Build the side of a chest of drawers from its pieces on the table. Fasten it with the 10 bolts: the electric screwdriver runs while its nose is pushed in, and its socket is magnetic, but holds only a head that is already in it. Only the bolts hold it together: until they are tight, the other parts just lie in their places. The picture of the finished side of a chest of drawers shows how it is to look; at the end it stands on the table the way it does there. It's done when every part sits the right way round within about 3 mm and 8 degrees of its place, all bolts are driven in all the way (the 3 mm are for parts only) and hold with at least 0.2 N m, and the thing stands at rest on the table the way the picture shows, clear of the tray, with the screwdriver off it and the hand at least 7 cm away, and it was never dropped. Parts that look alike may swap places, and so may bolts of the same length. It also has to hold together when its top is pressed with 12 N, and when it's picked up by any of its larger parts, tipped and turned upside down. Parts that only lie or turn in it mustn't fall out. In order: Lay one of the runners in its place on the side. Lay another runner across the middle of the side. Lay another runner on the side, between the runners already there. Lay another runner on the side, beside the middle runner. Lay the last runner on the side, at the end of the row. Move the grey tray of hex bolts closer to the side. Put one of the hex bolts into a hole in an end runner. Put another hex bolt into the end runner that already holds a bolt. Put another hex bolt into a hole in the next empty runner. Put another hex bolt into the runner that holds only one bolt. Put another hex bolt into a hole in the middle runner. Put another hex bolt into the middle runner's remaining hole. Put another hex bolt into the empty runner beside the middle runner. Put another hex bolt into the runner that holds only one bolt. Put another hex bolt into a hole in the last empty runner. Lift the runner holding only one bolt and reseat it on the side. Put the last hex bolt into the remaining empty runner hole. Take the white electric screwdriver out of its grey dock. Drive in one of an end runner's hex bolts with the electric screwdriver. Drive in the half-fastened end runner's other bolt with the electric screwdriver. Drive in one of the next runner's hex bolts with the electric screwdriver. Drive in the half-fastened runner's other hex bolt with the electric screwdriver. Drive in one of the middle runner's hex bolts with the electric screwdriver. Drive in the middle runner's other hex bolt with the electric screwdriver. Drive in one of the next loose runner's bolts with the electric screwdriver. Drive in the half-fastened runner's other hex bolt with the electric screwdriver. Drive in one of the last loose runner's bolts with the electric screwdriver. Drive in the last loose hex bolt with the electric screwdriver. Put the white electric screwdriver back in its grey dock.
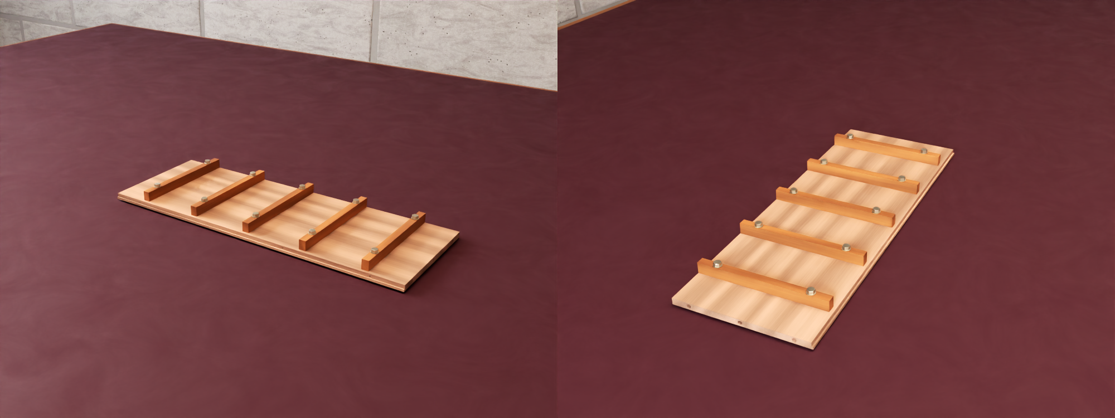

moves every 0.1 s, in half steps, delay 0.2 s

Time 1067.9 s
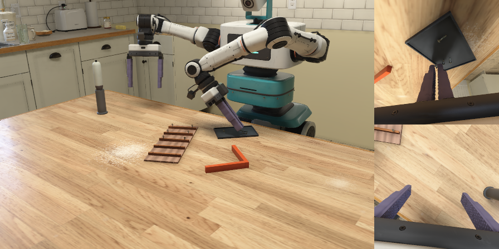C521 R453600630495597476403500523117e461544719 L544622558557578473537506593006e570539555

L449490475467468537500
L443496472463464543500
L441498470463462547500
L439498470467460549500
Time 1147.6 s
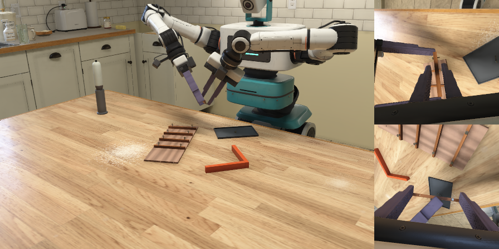C521 R511602573542583463507537592106e462530669 L513601577457583537580553473024e615542534

L502494496
L506486492
L510478490
R496502494498496504500 L518474485
R492504484496492508500 L527474477498500498500
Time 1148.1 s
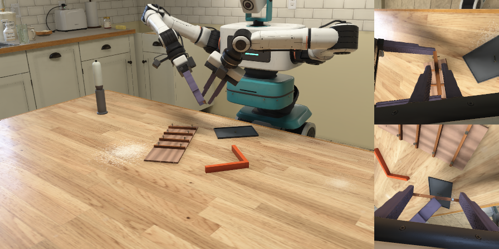C521 R511602573542583463507537592106e462530669 L513599576457583537580553473024e616542535

R485508470492486516500 L539478467
R475510457487480522500 L549484457496500496500e546494501
R466514441485472530500 L561494450494500494500
R456520429481466537500 L572504442494500492500
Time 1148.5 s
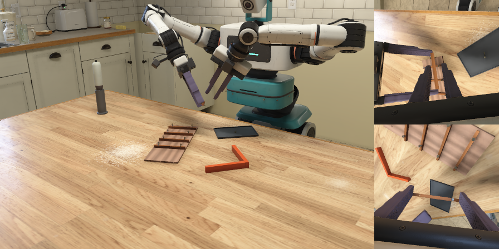C521 R509603570539584463499541591106e463530666 L519594571458583536581552472024e623541535

R454524421481460543500 L578512436492500490500
R450522417481458547500 L578514434492500490500
R448522417483456548500 L580514436492500490500e554508511
R448522417487456548500 L580514434492500490500
